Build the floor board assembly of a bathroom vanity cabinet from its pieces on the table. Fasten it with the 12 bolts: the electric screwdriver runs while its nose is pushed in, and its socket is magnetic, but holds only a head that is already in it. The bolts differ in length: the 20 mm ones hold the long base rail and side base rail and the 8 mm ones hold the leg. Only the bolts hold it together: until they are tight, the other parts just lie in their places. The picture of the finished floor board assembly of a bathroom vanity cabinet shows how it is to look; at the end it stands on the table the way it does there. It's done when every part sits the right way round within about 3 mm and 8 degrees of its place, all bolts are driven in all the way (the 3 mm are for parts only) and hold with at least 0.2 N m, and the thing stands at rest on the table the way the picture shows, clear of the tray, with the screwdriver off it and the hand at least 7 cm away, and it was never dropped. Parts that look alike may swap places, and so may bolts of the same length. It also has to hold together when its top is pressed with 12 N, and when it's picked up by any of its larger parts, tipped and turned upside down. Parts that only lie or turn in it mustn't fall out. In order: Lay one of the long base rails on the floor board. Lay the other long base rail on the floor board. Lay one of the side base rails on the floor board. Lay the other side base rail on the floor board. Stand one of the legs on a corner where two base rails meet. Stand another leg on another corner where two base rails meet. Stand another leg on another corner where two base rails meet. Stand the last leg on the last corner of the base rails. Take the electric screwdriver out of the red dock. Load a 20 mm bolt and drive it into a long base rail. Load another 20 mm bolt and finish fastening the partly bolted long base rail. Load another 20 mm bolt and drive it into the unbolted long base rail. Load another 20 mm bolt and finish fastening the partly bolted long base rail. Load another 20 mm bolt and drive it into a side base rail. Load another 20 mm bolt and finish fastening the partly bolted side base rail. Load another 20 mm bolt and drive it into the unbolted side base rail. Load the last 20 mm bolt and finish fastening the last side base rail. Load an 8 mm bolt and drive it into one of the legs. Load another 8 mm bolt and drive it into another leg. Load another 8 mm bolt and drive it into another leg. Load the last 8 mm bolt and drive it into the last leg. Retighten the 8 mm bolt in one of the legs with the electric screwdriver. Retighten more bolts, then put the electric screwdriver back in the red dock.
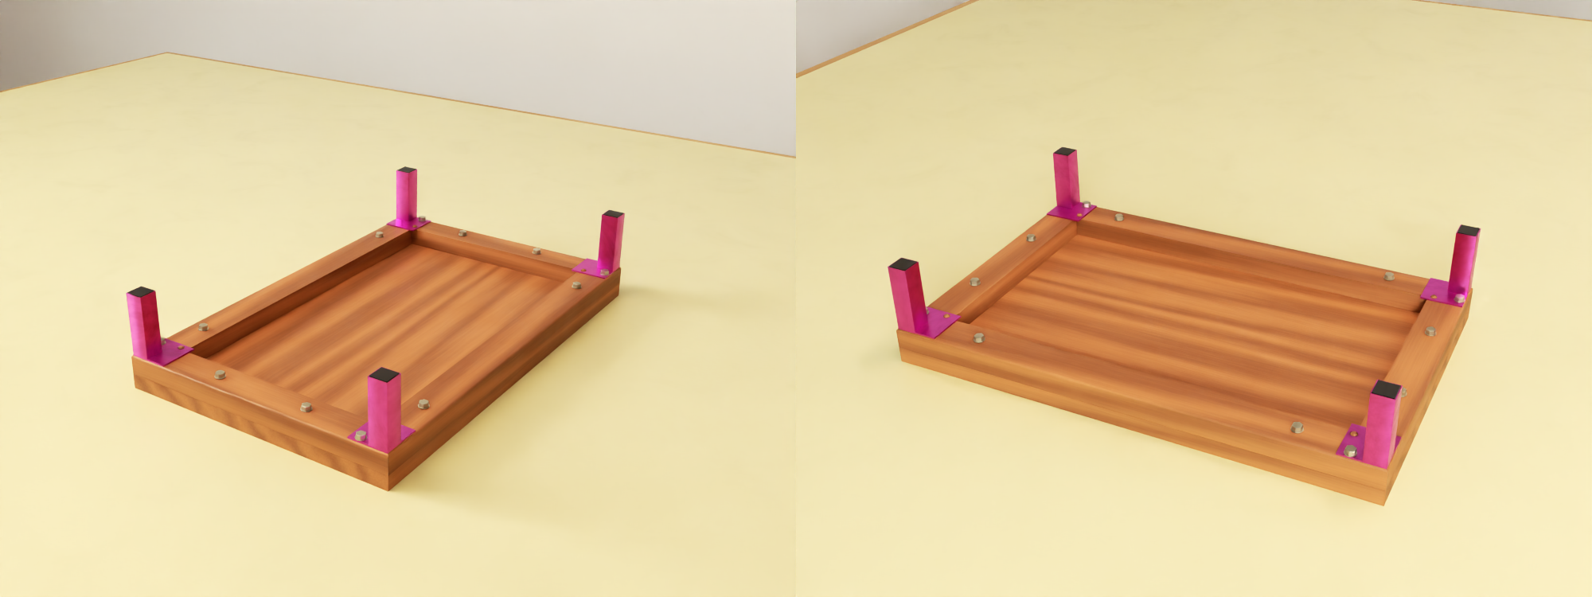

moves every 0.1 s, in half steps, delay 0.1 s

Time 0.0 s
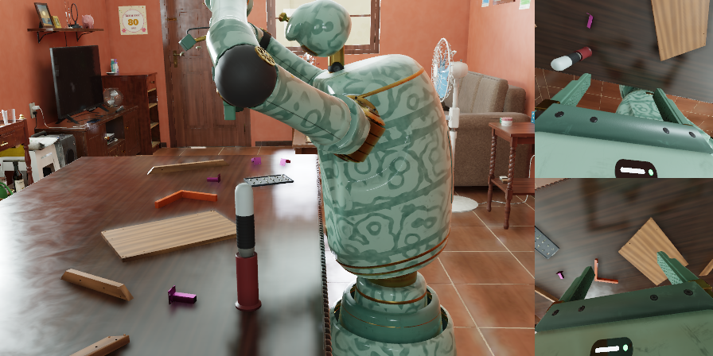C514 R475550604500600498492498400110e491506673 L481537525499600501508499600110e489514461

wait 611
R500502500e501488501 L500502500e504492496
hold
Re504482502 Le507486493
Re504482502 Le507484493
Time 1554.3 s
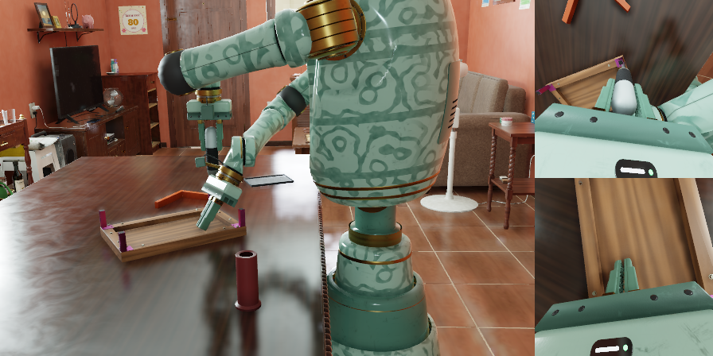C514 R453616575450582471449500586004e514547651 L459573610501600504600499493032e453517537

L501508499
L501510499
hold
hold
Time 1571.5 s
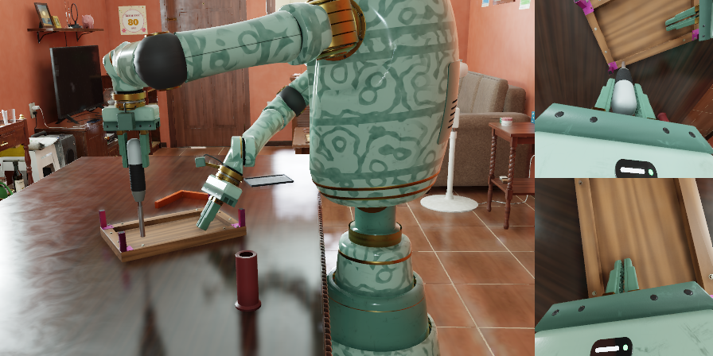C514 R453616575451582471449500586004e514547651 L424567543501600504600499492032e455509478

hold
hold
hold
hold
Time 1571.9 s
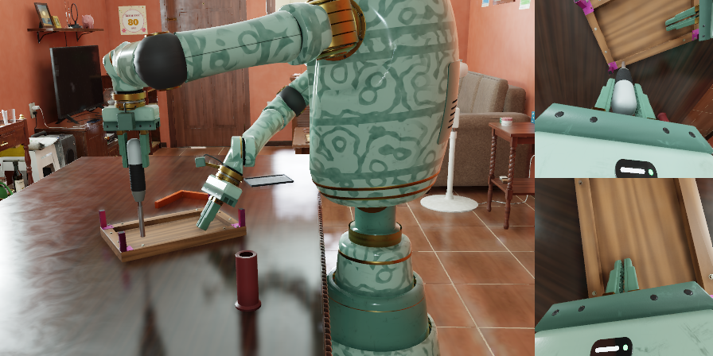C514 R453616575451582471449500586004e514547651 L424567543501600504600499492032e455509478

hold
hold
hold
hold
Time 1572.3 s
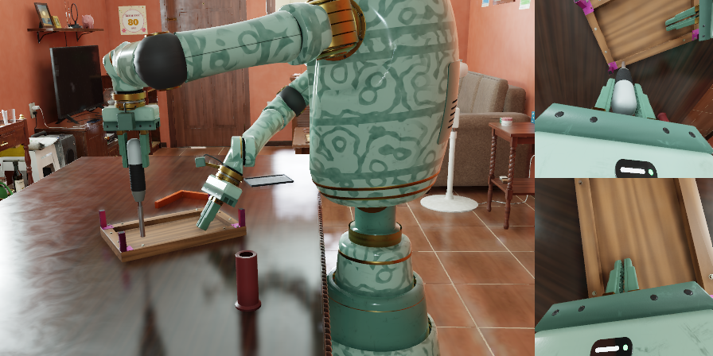C514 R453616575451582471449500586004e514547651 L424567543501600504600499492032e455509478

hold
hold
hold
hold
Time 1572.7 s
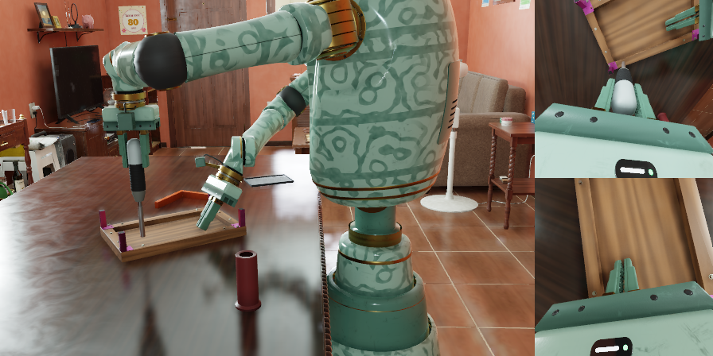C514 R453616575451582471449500586004e514547651 L424567543501600504600499492032e455509478

hold
hold
hold
hold
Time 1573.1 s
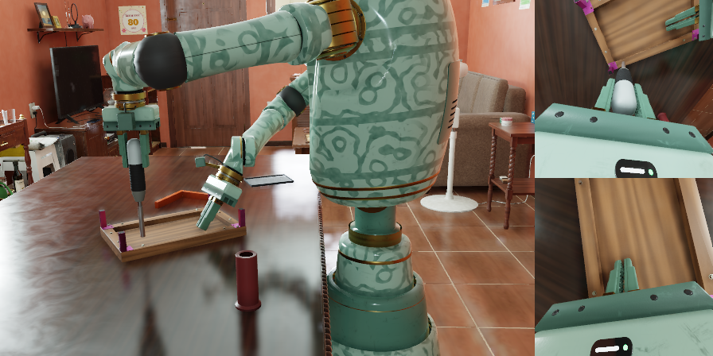C514 R453616575451582471449500586004e514547651 L424567543501600504600499492032e455509478

hold
hold
hold
hold
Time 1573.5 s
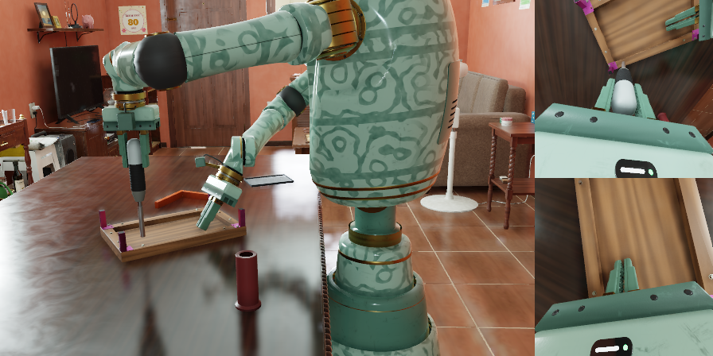C514 R453616575451582471449500586004e514547651 L424567543501600504600499492032e455509478

hold
hold
hold
hold
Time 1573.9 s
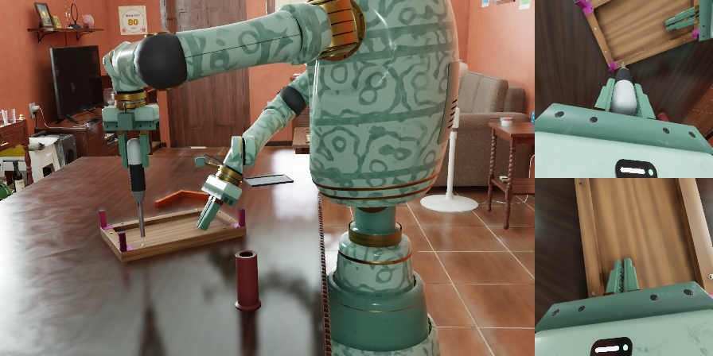C514 R453616575451582471449500586004e514547651 L424567543501600504600499492032e455509478

hold
hold
hold
hold
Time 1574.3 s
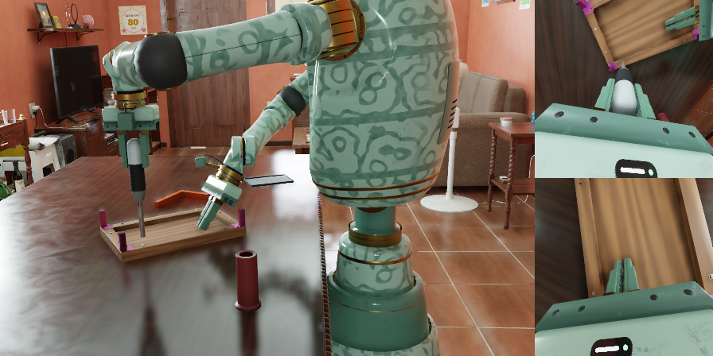C514 R453616575451582471449500586004e514547651 L424567543501600504600499492032e455509478

hold
hold
hold
hold
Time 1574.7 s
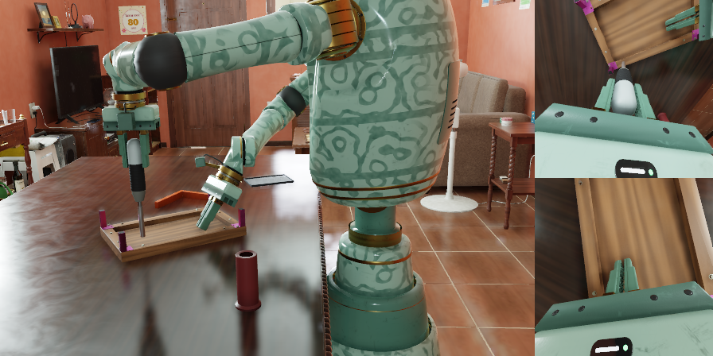C514 R453616575451582471449500586004e514547651 L424567543501600504600499492032e455509478

hold
hold
hold
hold
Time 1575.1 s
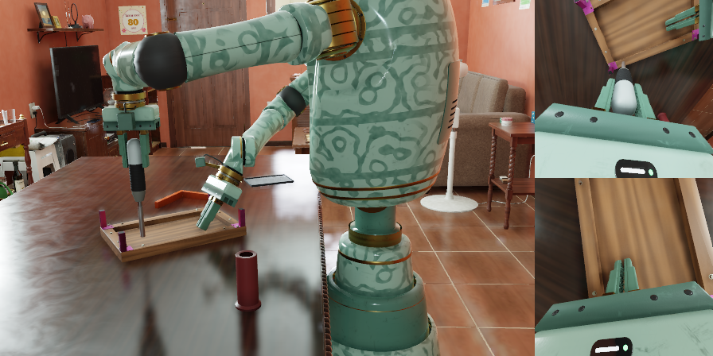C514 R453616575451582471449500586004e514547651 L424567543501600504600499492032e455509478

hold
L501498499
L500504497
L502510496
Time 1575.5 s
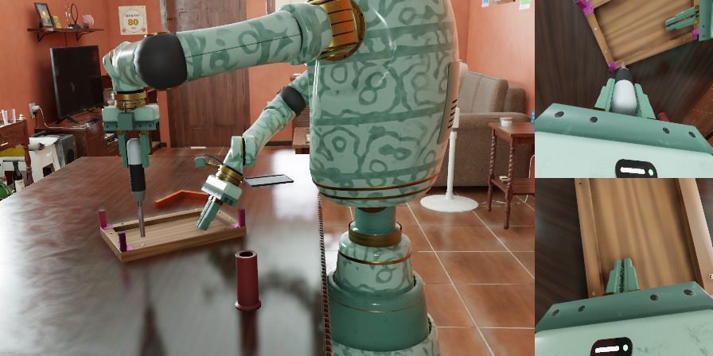C514 R453616575451582471449500586004e514547651 L424567543501600504600499492032e455509478

L500514494
L502512496
L500508497
L500504500
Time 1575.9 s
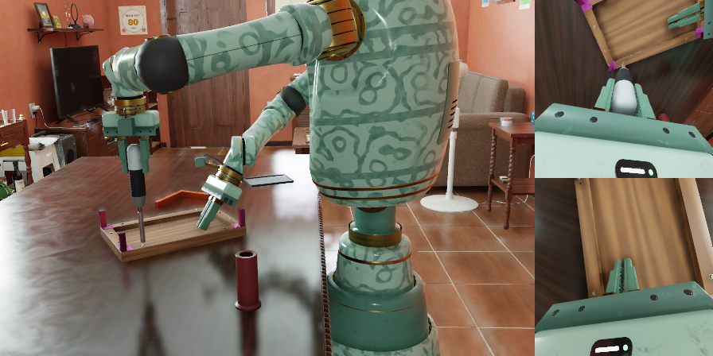C514 R453616575451582471449500586004e514547651 L424570542502600504600499492032e456510478

hold
hold
hold
hold
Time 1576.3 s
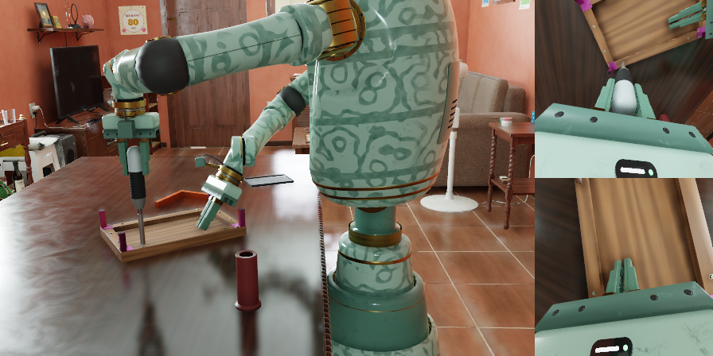C514 R453616575451582471449500586004e514547651 L424571542501600504600499492032e456511478

hold
hold
hold
hold
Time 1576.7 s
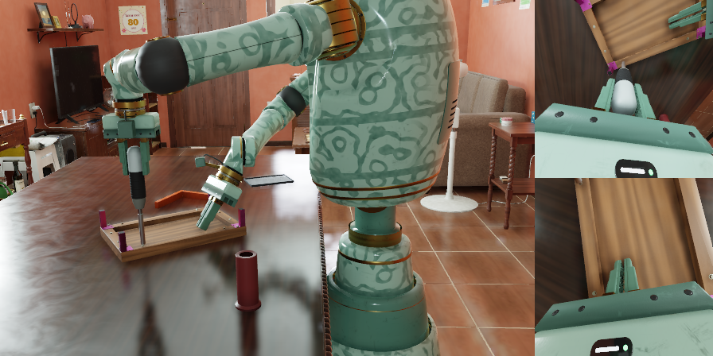C514 R453616575451582471449500586004e514547651 L424571542501600504600499492032e456511478

hold
hold
hold
hold
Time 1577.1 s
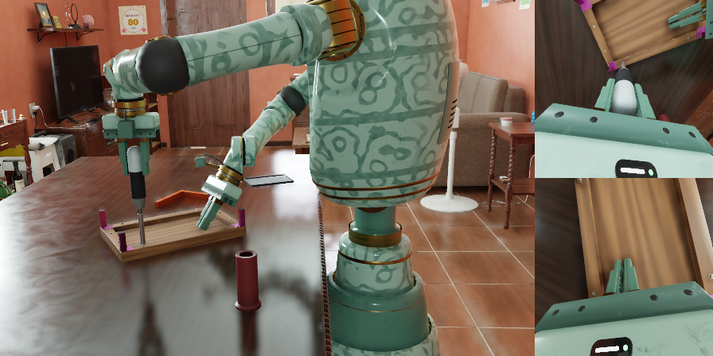C514 R453616575451582471449500586004e514547651 L424571542501600504600499492032e456511478

L500498497
hold
hold
hold
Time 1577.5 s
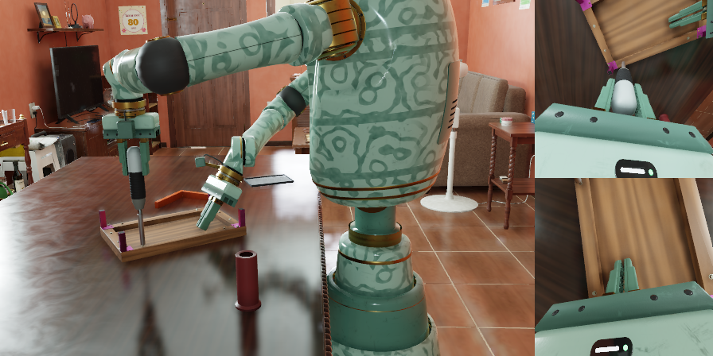C514 R453616575451582471449500586004e514547651 L424571542501600504600499492032e456511477

hold
hold
hold
hold
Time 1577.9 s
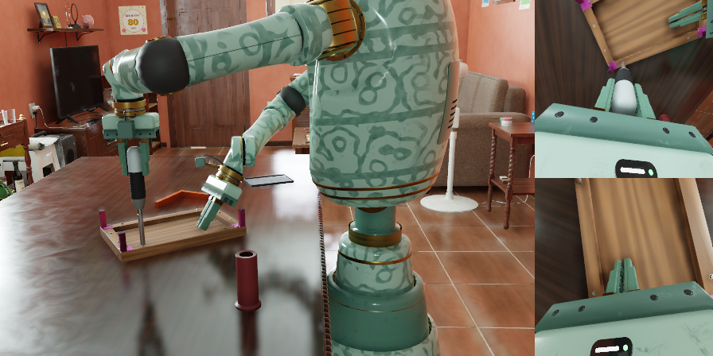C514 R453616575451582471449500586004e514547651 L424571542501600504600499492032e456511477

hold
hold
hold
hold
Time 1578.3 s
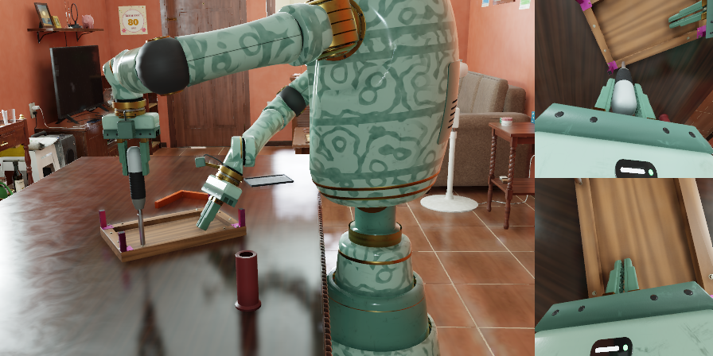C514 R453616575451582471449500586004e514547651 L424571542501600504600499492032e456511477

hold
L500500500
L500506500
L501510501
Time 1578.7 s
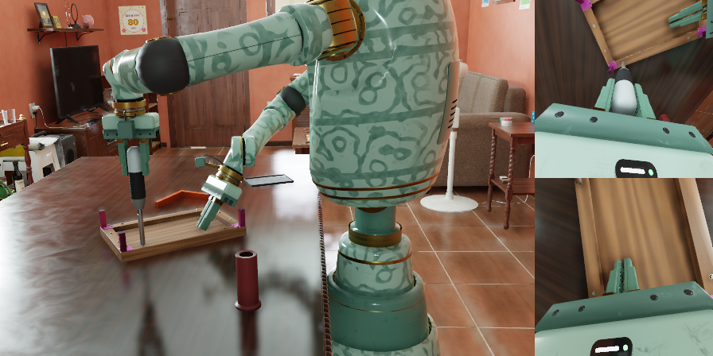C514 R453616575451582471449500586004e514547651 L424571542501600504600499492032e456511477

L500512500
L500512500
hold
hold
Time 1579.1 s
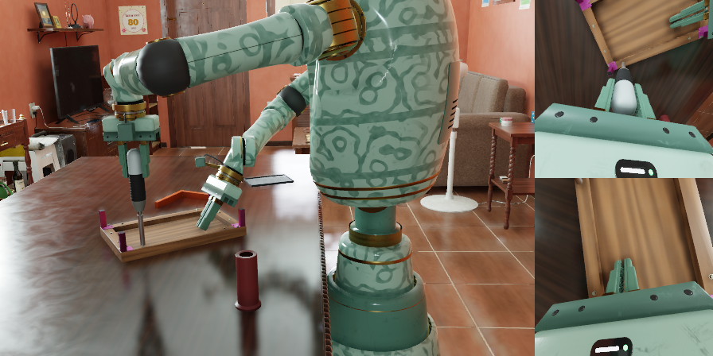C514 R453616575450582471449500586004e514547651 L424572542501600504600499492032e456511478

L501506499
L501508499
L501510499
hold
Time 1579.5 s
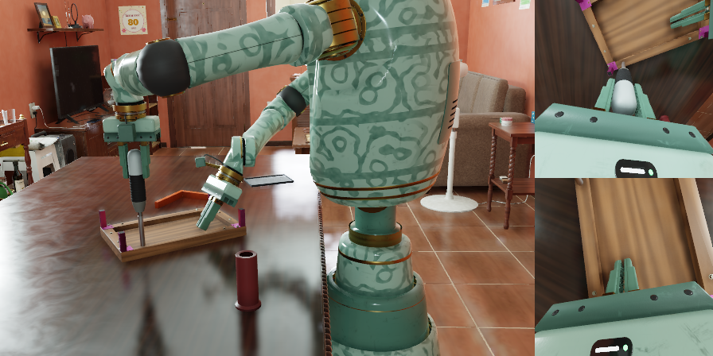C514 R453616575450582471449500586004e514547651 L424573542501600504600499492032e456512478

L500508500
L500510500
hold
hold
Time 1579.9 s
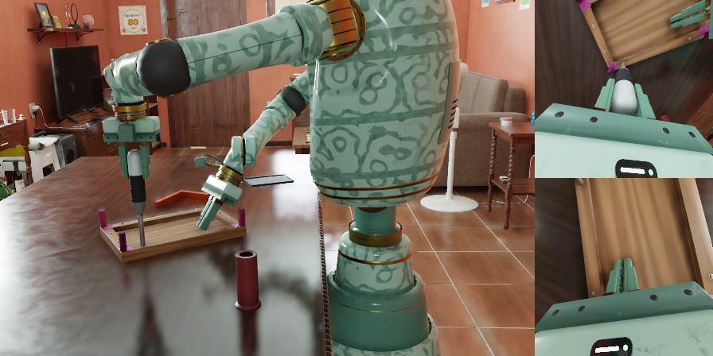C514 R453616575450582471449500586004e514547651 L424573542501600504600499492032e456512478

hold
hold
hold
hold
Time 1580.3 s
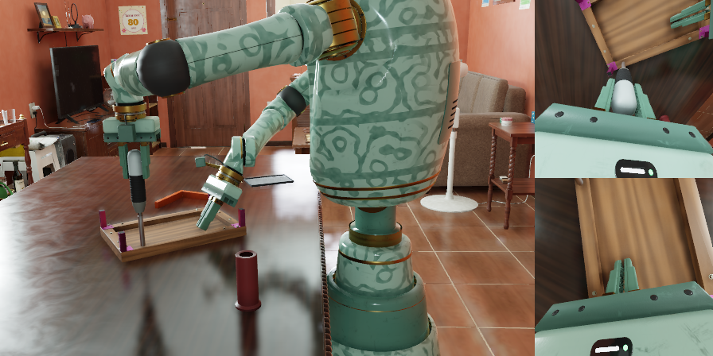C514 R453616575450582471449500586004e514547651 L424573542501600504600499492032e456512478

hold
hold
Le506520497
hold
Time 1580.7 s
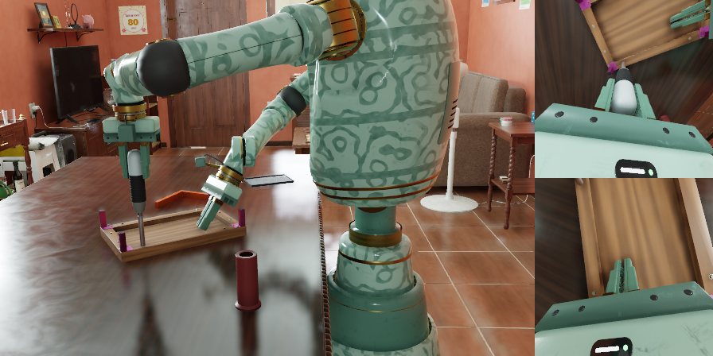C514 R453616575450582471449500586004e514547651 L424573542501600504600499492032e456512478

R500498503
R498490507
R491482514500506500500
R485482525499512499500
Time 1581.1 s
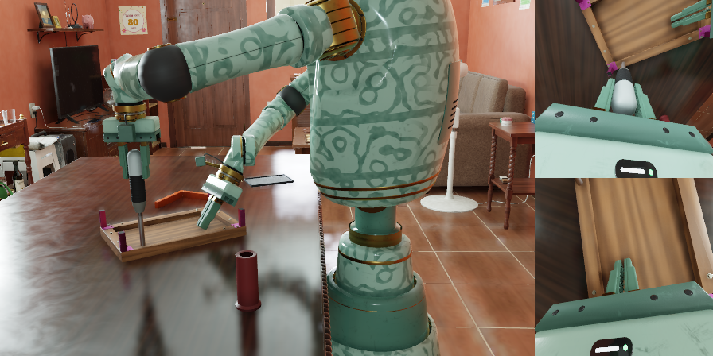C514 R453615576451582471450500586004e514546652 L424573542501600504600499492032e456514478

R476490541499518499500
R471498551500520500500
R471502554501520501500
R475504547500518500500
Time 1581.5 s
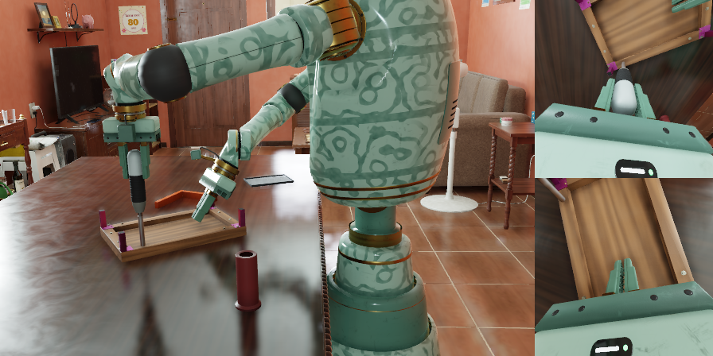C514 R448613584448582477460500592004e515545655 L424573542501600504600499492032e456514478

R483512532500514500500
R489514515500508500500
R496514504
R500510500
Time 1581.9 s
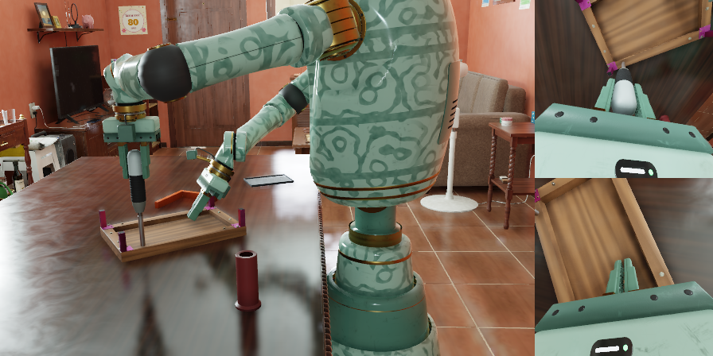C514 R444615591446582483470500595004e516546656 L424573542501600504600499492032e456514478

R501506499
R501504499
hold
hold
